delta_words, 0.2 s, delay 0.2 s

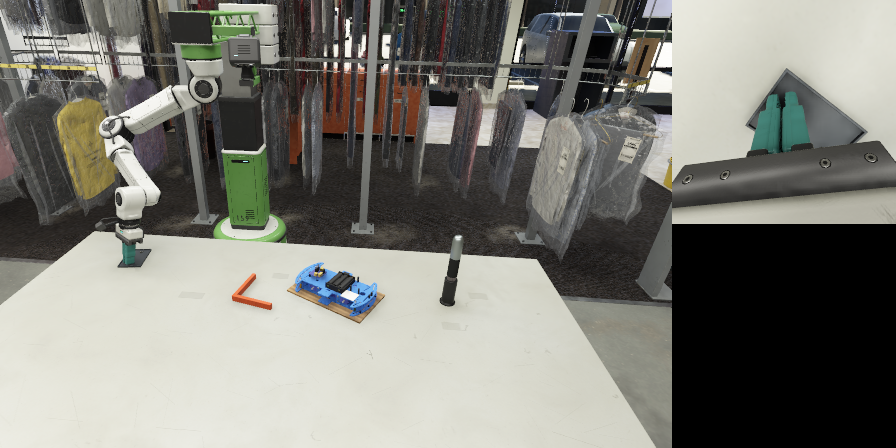R -706 791 1220, -14 98 -17, -77 0 64, 6. Base. Camera 810, 1 46 89, 100 -2 0

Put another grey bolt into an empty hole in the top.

R right 1 up 9 near 1 cw 1 close 6
